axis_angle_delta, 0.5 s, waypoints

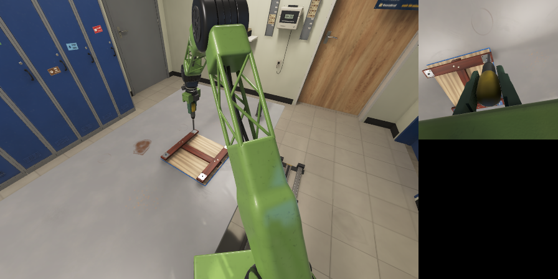R 921 213 178, 2 3 -100, 76 -65 0, 34. Base. Head -5 42. Camera 23 187 748, 74 -7 -67, -9 -100 0

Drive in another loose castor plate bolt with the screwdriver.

position: 0.0 0.0 -0.4; rotation: 0.93 0.25 -0.29 0.1; gripper: 2.2
base: 0.0 0.0 0.0
head: 0.1 0.1
